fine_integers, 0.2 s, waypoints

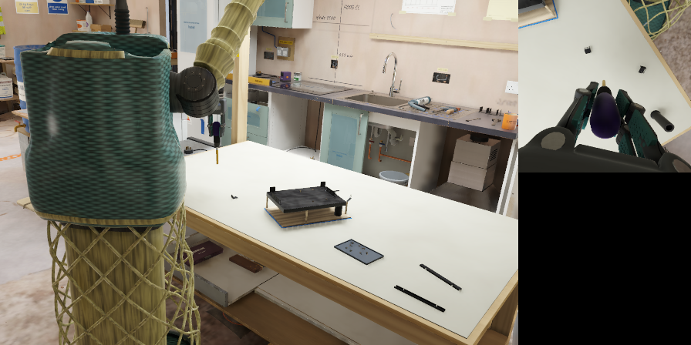R 618 -210 269, -8 -3 -100, 9 100 -3, 32. Base. Camera -1364 -474 800, 94 3 -34, 5 -100 4
61818,-20960,26866,-1343,-30642,478,3236,0,0,0

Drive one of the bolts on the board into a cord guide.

59868,-25572,26803,-2468,-30388,572,45,-1,0,-1
